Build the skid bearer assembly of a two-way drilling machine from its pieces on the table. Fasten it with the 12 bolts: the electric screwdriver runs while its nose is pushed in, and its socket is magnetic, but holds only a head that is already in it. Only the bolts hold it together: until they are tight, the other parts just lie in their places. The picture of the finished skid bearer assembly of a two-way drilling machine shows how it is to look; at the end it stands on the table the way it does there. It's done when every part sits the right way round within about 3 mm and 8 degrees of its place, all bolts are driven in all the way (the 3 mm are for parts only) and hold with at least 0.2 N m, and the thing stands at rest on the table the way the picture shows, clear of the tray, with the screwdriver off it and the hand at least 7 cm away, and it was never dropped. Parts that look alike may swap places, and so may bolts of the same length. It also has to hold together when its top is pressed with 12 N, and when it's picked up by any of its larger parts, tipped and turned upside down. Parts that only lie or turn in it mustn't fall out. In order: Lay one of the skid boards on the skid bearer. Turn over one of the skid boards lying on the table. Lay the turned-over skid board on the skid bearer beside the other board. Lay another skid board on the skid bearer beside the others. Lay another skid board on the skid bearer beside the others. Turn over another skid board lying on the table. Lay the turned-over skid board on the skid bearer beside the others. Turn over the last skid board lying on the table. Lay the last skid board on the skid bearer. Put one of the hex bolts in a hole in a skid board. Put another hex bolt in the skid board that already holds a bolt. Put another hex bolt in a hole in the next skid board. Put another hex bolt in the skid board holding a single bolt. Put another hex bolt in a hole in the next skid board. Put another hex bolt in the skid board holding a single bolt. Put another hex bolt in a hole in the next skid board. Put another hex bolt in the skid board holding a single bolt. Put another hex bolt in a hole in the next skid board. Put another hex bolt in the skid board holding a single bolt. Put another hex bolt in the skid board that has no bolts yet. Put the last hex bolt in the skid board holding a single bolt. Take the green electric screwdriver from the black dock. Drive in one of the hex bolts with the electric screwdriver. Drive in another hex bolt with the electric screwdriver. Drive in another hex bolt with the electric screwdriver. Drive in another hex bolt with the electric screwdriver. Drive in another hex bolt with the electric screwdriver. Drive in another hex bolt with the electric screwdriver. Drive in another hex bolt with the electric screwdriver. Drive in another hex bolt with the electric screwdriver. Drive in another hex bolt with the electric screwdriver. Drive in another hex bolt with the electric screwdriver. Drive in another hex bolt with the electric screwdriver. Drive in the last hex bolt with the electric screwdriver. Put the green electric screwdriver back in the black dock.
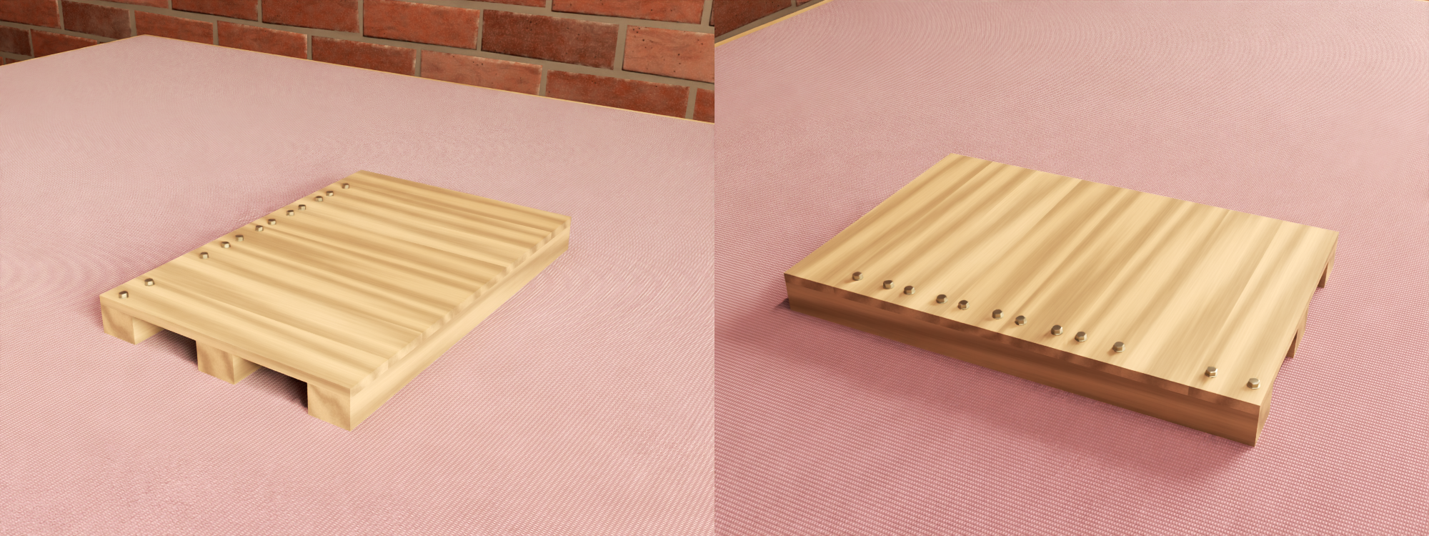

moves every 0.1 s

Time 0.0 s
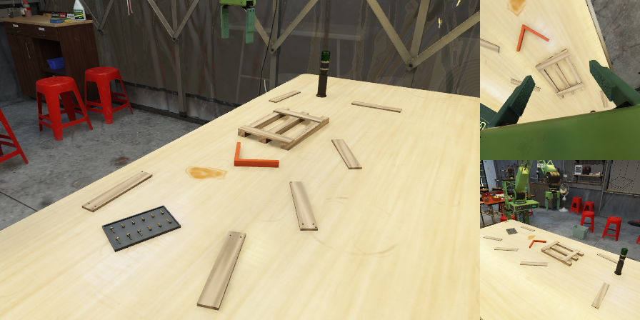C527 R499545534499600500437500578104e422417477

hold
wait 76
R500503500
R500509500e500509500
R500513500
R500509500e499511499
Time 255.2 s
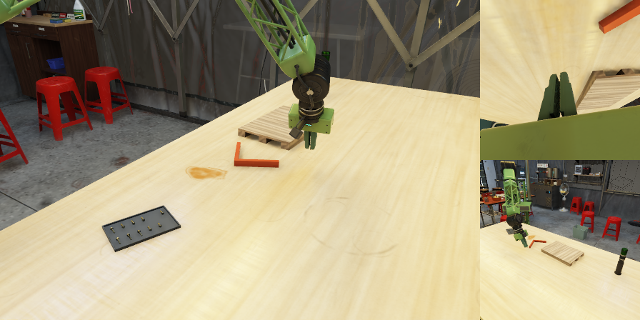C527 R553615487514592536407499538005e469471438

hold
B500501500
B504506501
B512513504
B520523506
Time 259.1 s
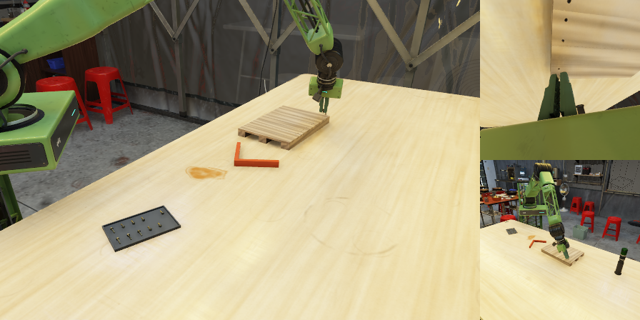C527 R580618572510592537404499528005e503473516

R500506498
R500506499
R500505500
R500505500
R500504500
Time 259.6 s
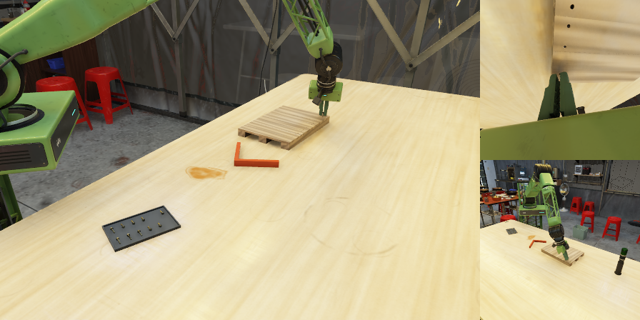C527 R580621572510592537404499528005e504475516

R500503500
hold
R500501500
R501501500
R501501501
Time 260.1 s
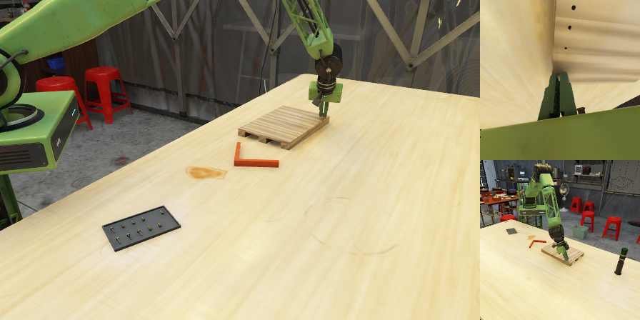C527 R580621572510592537404499528005e504475516

hold
R500501501
hold
R500500500
R500500500
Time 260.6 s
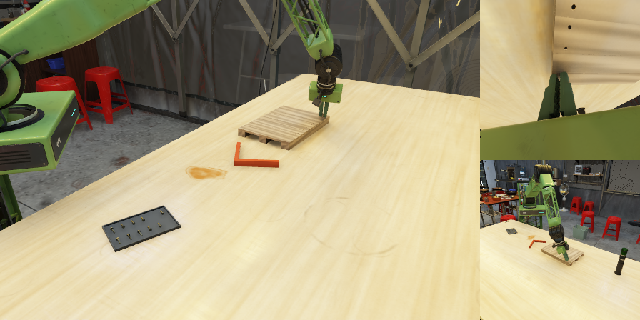C527 R580622572510592537404499528005e504476516

hold
R500501500
R500501500
R500502500
R500502500
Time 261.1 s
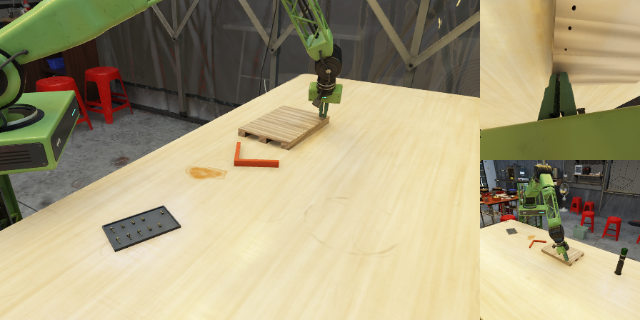C527 R580622572510592537404499528005e504476516

R500502500
R500503500
R500504500
R500504500
R500500500
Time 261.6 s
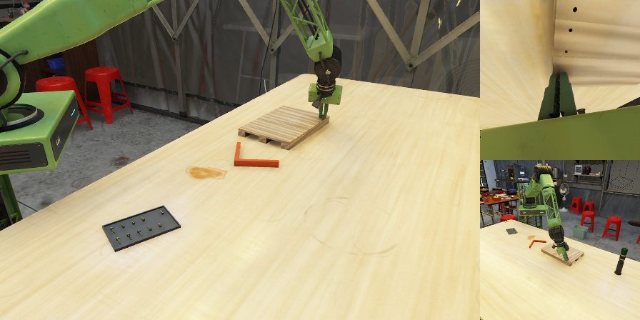C527 R580623572510592537404499528005e505477517

hold
hold
hold
hold
hold
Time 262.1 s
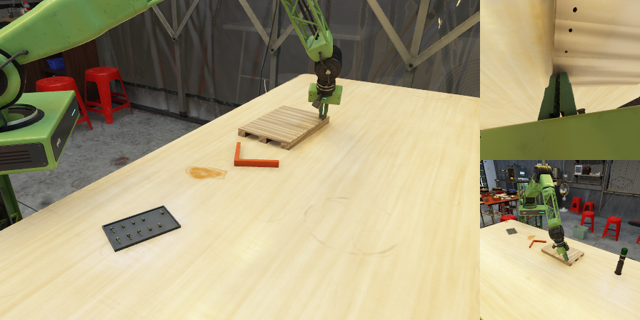C527 R580623572510592537404499528005e505477516

hold
hold
hold
hold
hold
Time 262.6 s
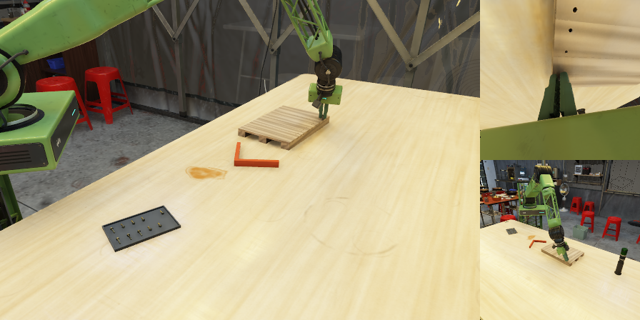C527 R580623572510592537404499528005e505477516

hold
hold
hold
hold
hold
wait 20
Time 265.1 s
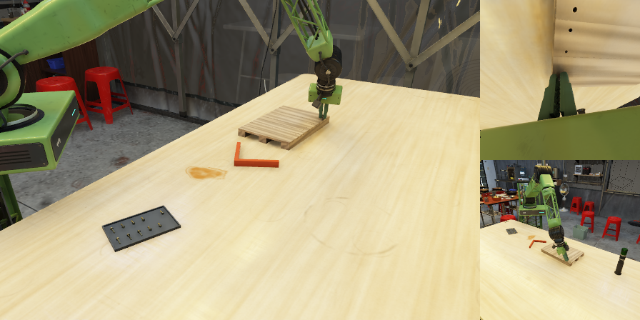C527 R580623572510592537404499528005e505477516

R500500500500500500514
R500500500500500500506
hold
hold
hold
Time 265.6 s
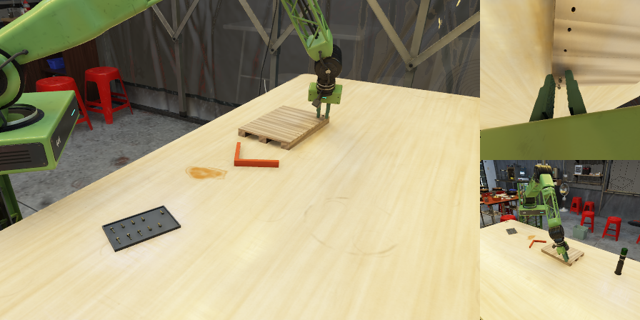C527 R580622572510592537404499528020e505476516

hold
hold
hold
hold
hold
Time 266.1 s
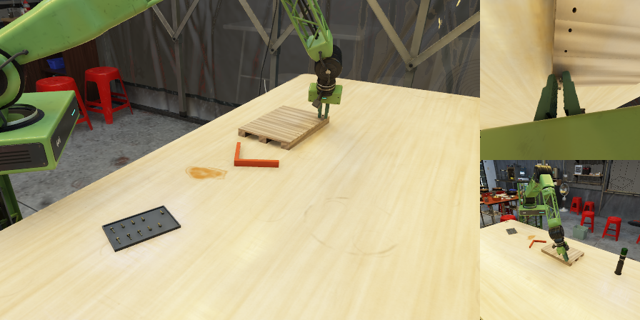C527 R580623572510592537404499528012e505476516

R501500500
R501499500
R500494500
R497484498
R490478493500503503500
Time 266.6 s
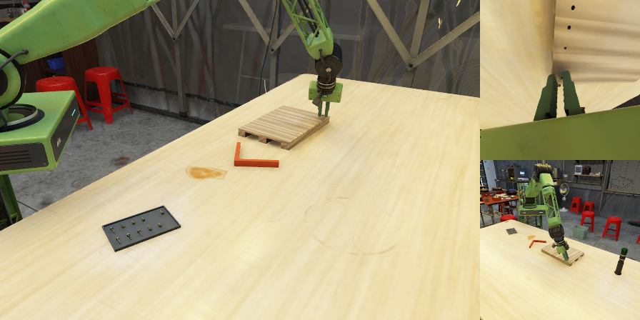C527 R580620572510592537404499528012e504474516

R477482481500510510500
R466489472501515515500
R462492467501516516500
R461494466500516517500
R460496466500517518500
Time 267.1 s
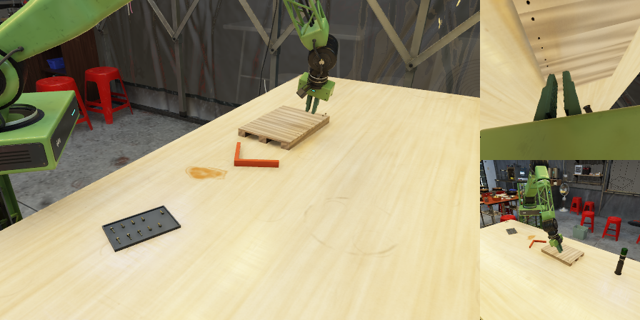C527 R563613558497593537417477551012e500462507

R460497466500517518500
R460499466499517518500
R460500467498517518500
R460500467498518519500
R460500466498518519500
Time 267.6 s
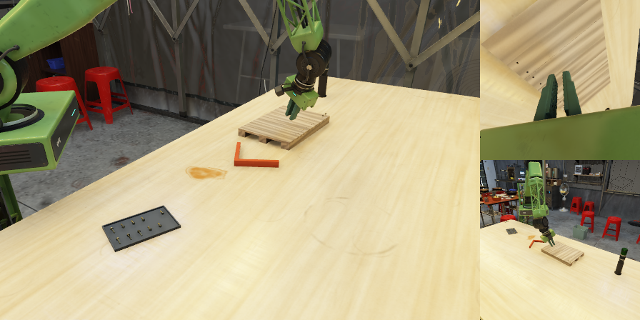C527 R541612540480590540449456574012e499454497

R460500466498518519500
R460499467498518519500
R460498467497518520500
R460499467497519520500
R460499468497519520500
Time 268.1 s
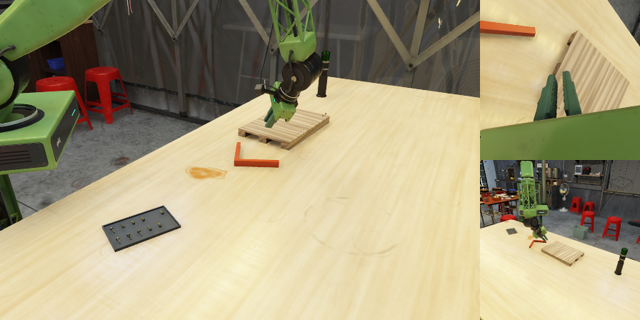C527 R520611523465582546493449586012e501451484

R461499468497519521500
R462499468497519521500
R462500468497519521500
R461501468496519522500
R463503469496518523500
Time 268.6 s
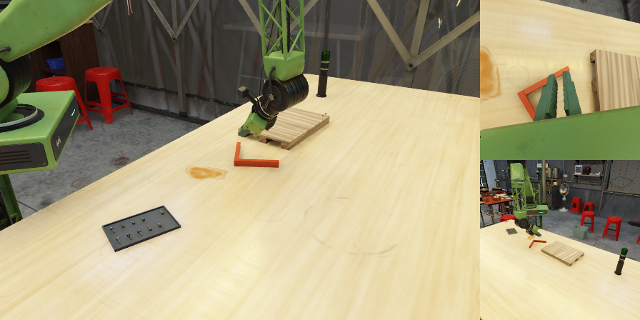C527 R499611506454569556542461582012e506453468

R466504472497517522500
R470504476498516520500
R475504480498513516500
R482503486498509512500
R491502493499505507500
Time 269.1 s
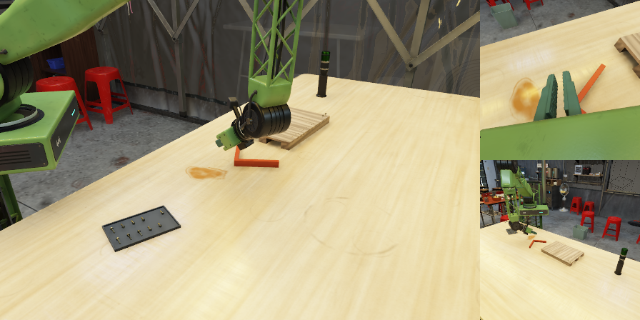C527 R484612495450556566572483568012e512462453

hold
hold
hold
hold
hold
B496496498
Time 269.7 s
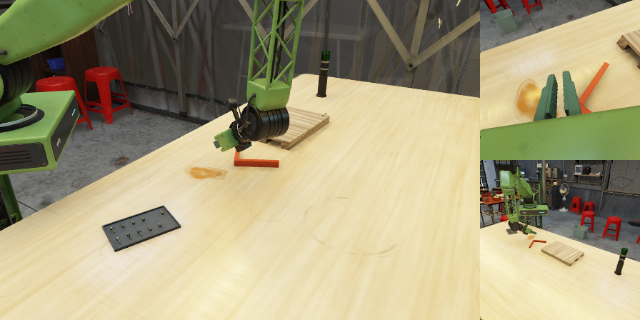C527 R483612494450555567573485567012e512462452

B489488494
B479479488
B470470483
B464462480
B460457477
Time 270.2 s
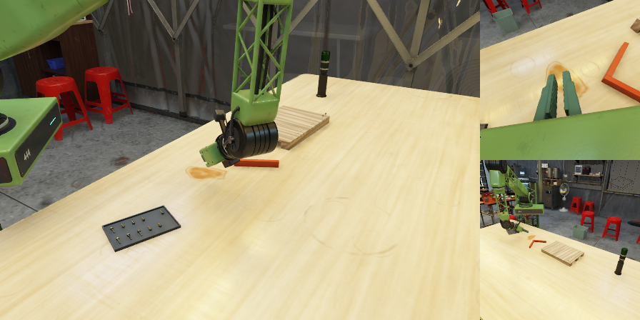C527 R475613469454555570576485563012e504462429

B458454476
B458453476
B461455477
B467459479
B474466483
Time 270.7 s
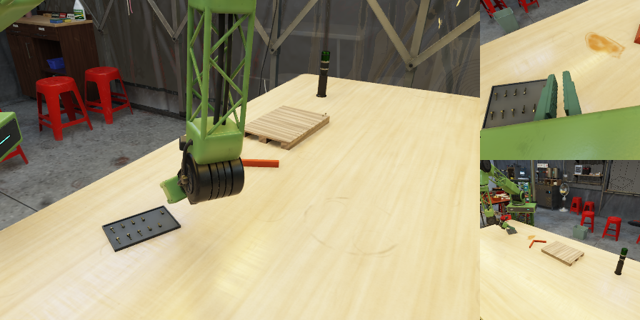C527 R461612431460555573582485556012e486462388

B480474487
B488484492
hold
hold
hold
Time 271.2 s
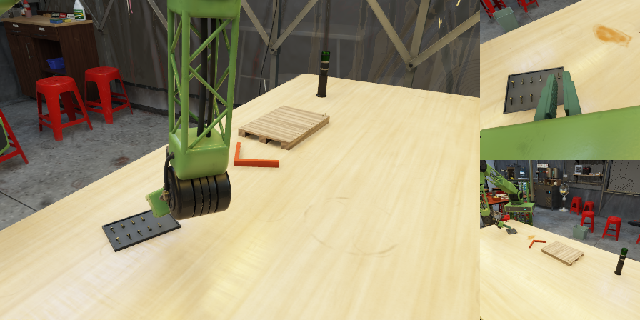C527 R458612422461555574583485554012e480462376

hold
hold
hold
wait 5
R500508500
R500520500
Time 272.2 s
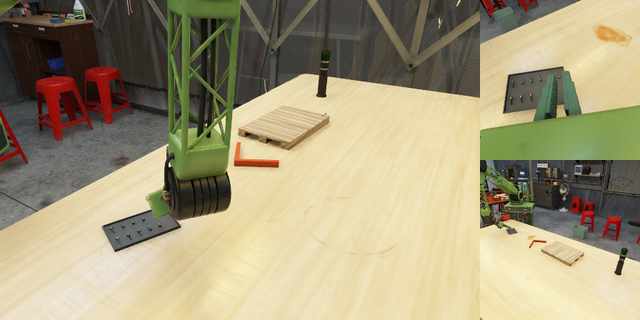C527 R458613422461555574583485554012e481463376

R500524500
R499521500
R499513500
hold
hold
